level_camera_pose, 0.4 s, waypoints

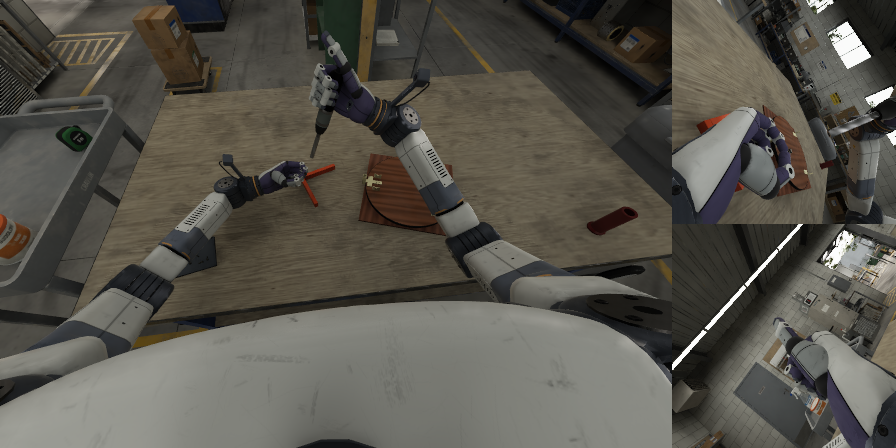R -43 224 415, -71 -37 -60, -54 -26 80, 0, tips 66 95 79, 21 39 72, 5 34 65, -11 33 65, -29 42 72. L -82 492 438, 95 -11 -29, -31 -15 -94, 0, tips 18 -40 106, 20 -53 108, 7 -44 66, -10 -42 59, -22 -41 53. Base. Camera 612, 0 87 50, 100 0 0
R489556354429463440446474580000t500500500i500500500m500500500r500500500l500500500 L480623359595489471469485406000t500500500i500500500m500500500r500500500l500500500 B500500500

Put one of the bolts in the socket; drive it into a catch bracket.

R485567353427463442448475582000t498501500i500501496m500502494r500502497l500500498 L479623359595485473470486405000t500497498i500503499r499500501l501501500
